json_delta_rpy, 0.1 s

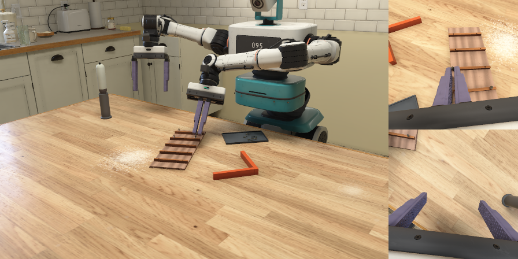R 424 -328 889, 21 11 -97, 46 -89 0, 117. L 543 18 816, 63 22 -74, 48 -86 15, 6. Base. Camera 1455 799 1275, -71 -62 -35, -65 76 -3

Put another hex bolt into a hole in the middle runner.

{"left": {"position": {"x": -13.1, "y": 5.0, "z": -0.3}, "rotation": {"roll": -3.3, "pitch": 5.9, "yaw": 0.1}, "grip": 0.04}}
